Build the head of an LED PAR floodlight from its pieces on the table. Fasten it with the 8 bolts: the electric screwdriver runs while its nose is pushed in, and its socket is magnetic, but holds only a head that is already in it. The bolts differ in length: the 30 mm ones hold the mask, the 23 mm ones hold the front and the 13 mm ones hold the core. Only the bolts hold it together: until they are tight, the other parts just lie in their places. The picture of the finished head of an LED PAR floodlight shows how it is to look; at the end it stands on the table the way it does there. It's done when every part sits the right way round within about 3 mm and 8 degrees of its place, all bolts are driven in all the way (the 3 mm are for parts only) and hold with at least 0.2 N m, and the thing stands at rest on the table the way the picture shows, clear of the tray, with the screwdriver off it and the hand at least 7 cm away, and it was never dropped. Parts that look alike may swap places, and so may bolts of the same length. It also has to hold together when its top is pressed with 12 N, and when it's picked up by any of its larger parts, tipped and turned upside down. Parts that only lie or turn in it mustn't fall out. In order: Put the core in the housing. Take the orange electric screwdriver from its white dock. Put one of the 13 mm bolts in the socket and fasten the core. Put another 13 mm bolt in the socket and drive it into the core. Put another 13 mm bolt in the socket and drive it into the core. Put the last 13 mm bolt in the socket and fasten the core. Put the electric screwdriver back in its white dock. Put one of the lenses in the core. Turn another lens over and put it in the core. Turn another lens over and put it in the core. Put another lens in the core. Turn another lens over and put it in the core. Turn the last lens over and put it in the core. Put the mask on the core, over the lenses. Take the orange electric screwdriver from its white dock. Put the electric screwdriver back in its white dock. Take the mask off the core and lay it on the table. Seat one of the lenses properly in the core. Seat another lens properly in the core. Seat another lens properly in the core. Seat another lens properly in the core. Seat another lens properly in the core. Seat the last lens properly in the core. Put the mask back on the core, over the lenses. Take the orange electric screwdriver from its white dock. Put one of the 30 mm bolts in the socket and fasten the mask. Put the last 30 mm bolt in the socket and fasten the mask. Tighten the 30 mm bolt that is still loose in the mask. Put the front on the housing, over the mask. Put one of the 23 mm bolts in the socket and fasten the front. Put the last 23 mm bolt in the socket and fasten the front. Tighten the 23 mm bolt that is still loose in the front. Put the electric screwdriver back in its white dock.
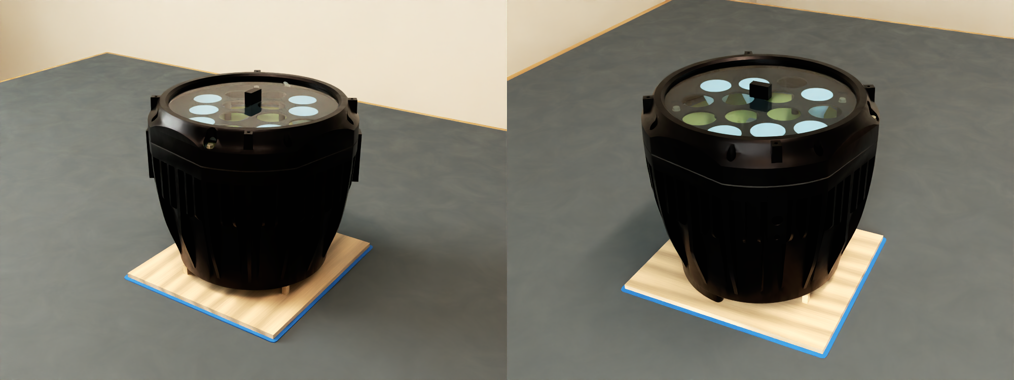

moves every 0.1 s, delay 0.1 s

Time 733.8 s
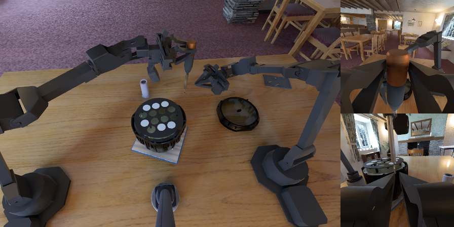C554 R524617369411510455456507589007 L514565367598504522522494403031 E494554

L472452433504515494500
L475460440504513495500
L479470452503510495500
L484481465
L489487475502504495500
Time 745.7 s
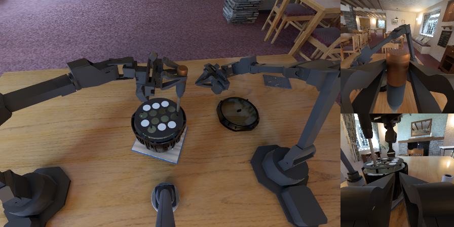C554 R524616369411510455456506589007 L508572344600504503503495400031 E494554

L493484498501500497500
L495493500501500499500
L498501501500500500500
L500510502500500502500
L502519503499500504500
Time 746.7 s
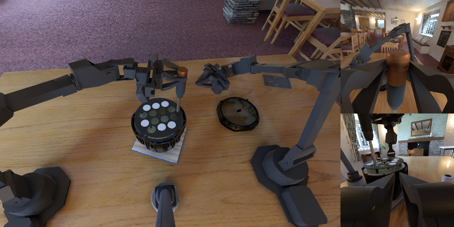C554 R524616369411510455456506589007 L508573344600504502503494400031 E494554

hold
hold
hold
hold
L502521502
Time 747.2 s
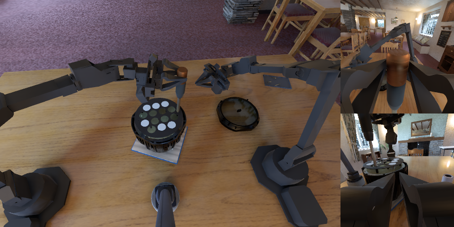C554 R524616369411510455456506589007 L508573344600504502503494400031 E494554

hold
hold
hold
L502520502500500504500
hold
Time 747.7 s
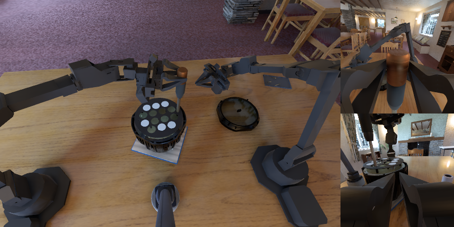C554 R524616369411510455456506589007 L508573344600504502503494400031 E494554

L502519501
L502517501
L501508500501500502500
L500498498501500500500
L498488497502500498500
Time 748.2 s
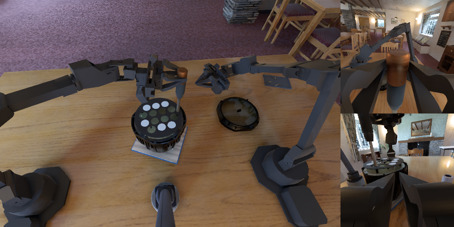C554 R524616369411510455456506589007 L508574344600504502503494400031 E494554

L497479495502500497500
L497479495502500496500
hold
hold
hold
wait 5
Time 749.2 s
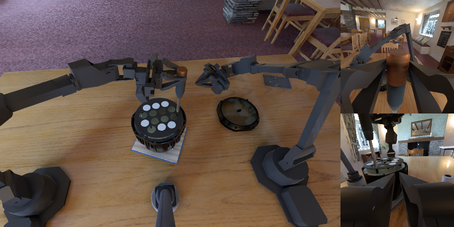C554 R524616369411510455456506589007 L508573344600504503503494400031 E494554

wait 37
R501490503504501502500 L497478495
R503495507507500502500 L496472494503500496500
R507500512514500502500 L495468493504500495500
R513505519522499503500 L495466492
R520510526531498504500 L495463492
R527513531538496504500 L494459492504501494500
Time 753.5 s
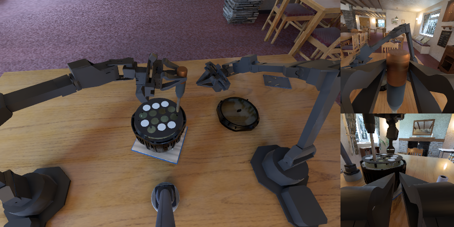C554 R526618371412515456454493589007 L508573344600504503503494400031 E494554

R531515535543494504500 L495456494503500494500
R535517537546492503500 L496456500502499494500
R536517538546490502500 L499459507502498495500
R536516536543489501500 L502459516502496496500
R538515535541488500500 L507462528502493497500
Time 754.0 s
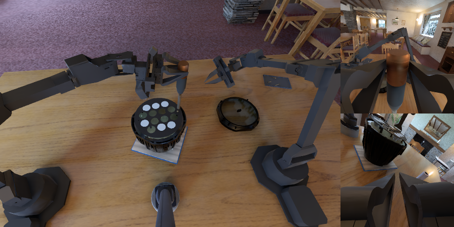C554 R540627385416538462446441560007 L509566345600503504504493400031 E494554

R541516536541486499500 L510467544503488497500
R546516538542484498500 L510469554503485496500
R550516540543482497500 L507472556504484495500
R554515540543480496500 L503475550504486494500
R557514541542478494500 L498477538504489494500
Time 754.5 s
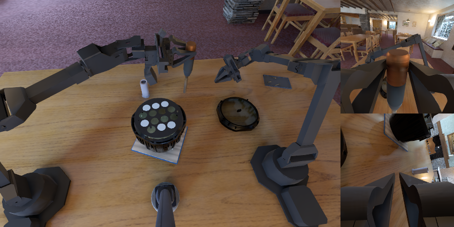C554 R557636397425559470437423506007 L514562364598503520520494402030 E494554

R561513540541477493500 L496481525503492495500
R564512539540475491500 L495487514502495496500
R568511537538474490500 L496491507501498497500
R571509534535472489500
R573507532533471487500 L495489502501499498500
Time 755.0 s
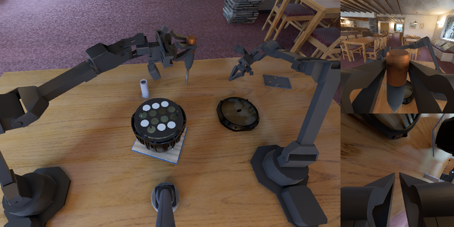C554 R581644410442579482439443445007 L515564370597502526526494404030 E494554

R575505530530471486500
R576503527528470485500
R577502525526470484500
R578500523523469483500
R578498521521469483500
